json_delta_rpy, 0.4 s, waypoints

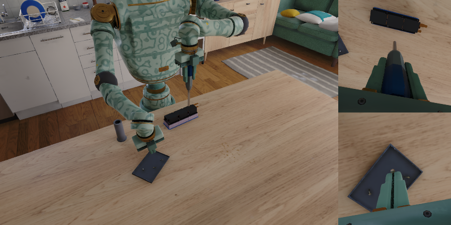R 540 -247 827, -19 15 -97, 5 99 15, 2. L 421 -2 1036, -1 0 -100, -7 100 0, 29. Base. Camera 1135 -427 1517, -71 32 -63, 45 89 -5

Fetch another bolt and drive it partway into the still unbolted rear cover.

{"right": {"position": {"x": -22.2, "y": 38.1, "z": 7.0}, "rotation": {"roll": 6.5, "pitch": 11.9, "yaw": -9.9}, "grip": 0.00}, "left": {"position": {"x": -3.7, "y": -2.1, "z": 11.7}, "grip": 0.00}, "base": {"forward": 0.1, "left": 0.2, "turn_left": 0.0}}
